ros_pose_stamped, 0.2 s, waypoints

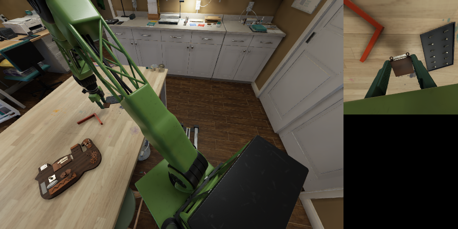R 796 145 68, 1 -1 -100, 82 -57 2, 50. Base. Camera -2 145 710, 48 -41 -78, -65 -76 0
pose: {position: {x: 0.7955, y: 0.1451, z: 0.0676}, orientation: {x: 0.885, y: 0.466, z: 0.004, w: 0.008}}
gripper: {position: 0.0500}
base: {forward: 0.0000, left: 0.0000, turn_left: 0.000}

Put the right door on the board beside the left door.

pose: {position: {x: 0.7820, y: 0.1858, z: 0.0692}, orientation: {x: 0.830, y: 0.557, z: 0.005, w: 0.008}}
gripper: {position: 0.0443}
